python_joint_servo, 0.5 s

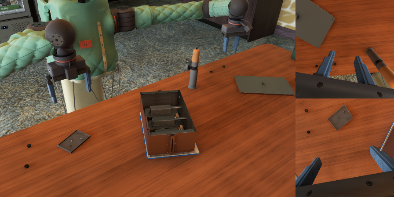R joints 89 55 -62 109 -82 116 -125, 700 -320 286, -1 1 -100, 0 100 1, 110. L joints 95 74 -76 108 98 -107 17, 670 506 231, -1 -1 -100, -32 -95 1, 44. Torso joints 476. Camera 1476 -539 791, -68 46 -57, 56 83 0
right.servo_j([1.556, 0.965, -1.086, 1.896, -1.424, 2.017, -2.180])
right.gripper.move(0.110)
left.servo_j([1.660, 1.288, -1.327, 1.884, 1.703, -1.870, 0.294])
left.gripper.move(0.044)
torso.move(0.476)

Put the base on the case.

left.servo_j([1.578, 1.302, -1.351, 1.703, 1.601, -1.784, -0.073])
